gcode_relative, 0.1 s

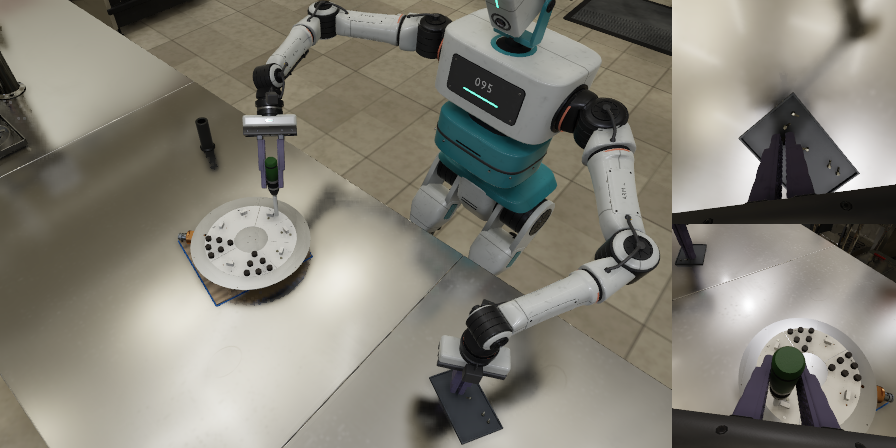R 589 -238 180, 42 57 -71, 80 -59 0, 30. L 553 376 18, 0 0 -100, -61 79 0, 6. Base. Camera 1029 515 1025, -43 -49 -76, -77 64 1

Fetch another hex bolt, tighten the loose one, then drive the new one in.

T1 G91 G1 X0.0 Y0.0 Z0.0 A0.0 B0.0 C0.0 S0.3
T2 G91 G1 X0.4 Y0.3 Z-0.3 A0.0 B0.0 C0.0 S20.9
